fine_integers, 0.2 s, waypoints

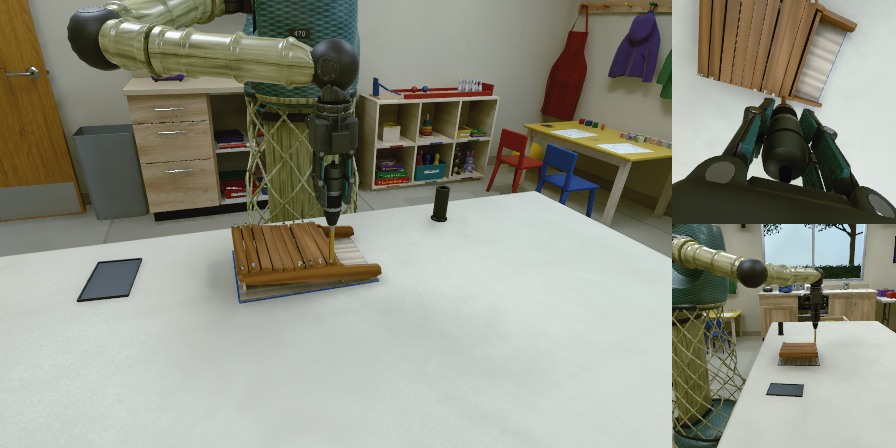R 728 60 218, 0 1 -100, -21 98 1, 35. Base. Camera 1463 4 517, -89 8 -45, 8 100 2
72822,5959,21764,3310,-31222,-115,3500,0,0,0

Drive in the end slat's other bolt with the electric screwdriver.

72843,5934,21542,3305,-31212,-147,2515,-2,0,-2
